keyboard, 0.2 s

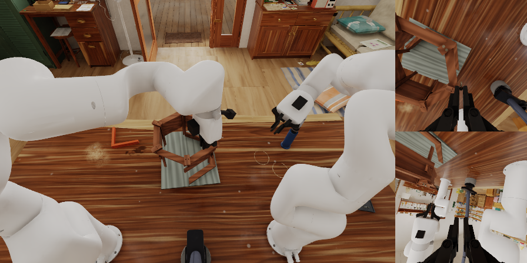R 291 528 460, -67 42 -61, 73 23 -64, 8. L 26 518 386, 0 100 0, 53 0 -85, 6. Camera 804, 0 77 64, 100 0 0

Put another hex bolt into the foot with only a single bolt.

R> d31 r4 s5 i6 q6 j1 L> a39 f15 s6 x6
